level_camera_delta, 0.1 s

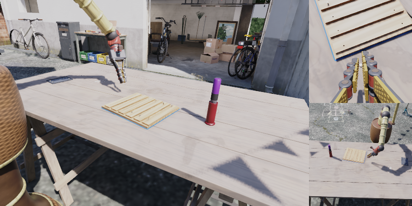R -173 340 1082, 27 85 -45, -85 -1 -53, 6. Base. Camera 437, 2 41 91, 100 -4 0

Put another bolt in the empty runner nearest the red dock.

R547502475493504495494 B500500500
